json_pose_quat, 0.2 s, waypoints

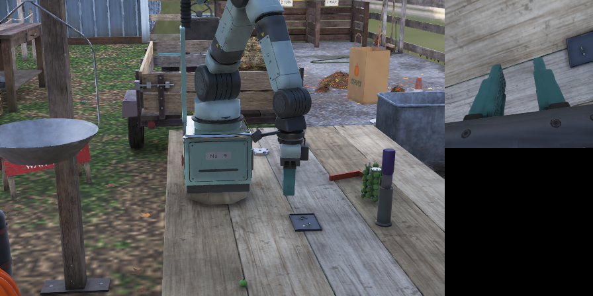R 156 -414 171, -1 0 -100, 16 99 0, 36. Camera -119 -1804 694, 7 96 -28, 100 -8 0
{"arm": {"position": [0.156, -0.414, 0.171], "rotation": [0.004, -0.081, -0.997, -0.001], "gripper": 0.036}}

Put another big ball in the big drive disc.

{"arm": {"position": [0.124, -0.453, 0.166], "rotation": [0.003, -0.145, -0.989, -0.001]}}
